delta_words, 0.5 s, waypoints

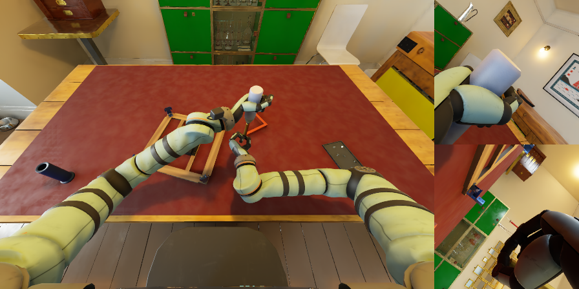R 105 431 326, 54 9 84, -83 -6 55, 0, tips 16 35 90, 16 44 91, 5 37 55. L 148 261 288, 97 -5 -25, -25 14 -96, 0, tips 30 -55 86, 16 -30 59, 4 -29 59. Base. Head 0 46. Camera 540, 0 84 55, 100 0 0

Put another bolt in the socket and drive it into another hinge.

R up 3 near 1 tipaway 0t500503498i500497499m500500500 L right 0 tipaway 0t499496498i501493485m501489488 B500500500 E499500
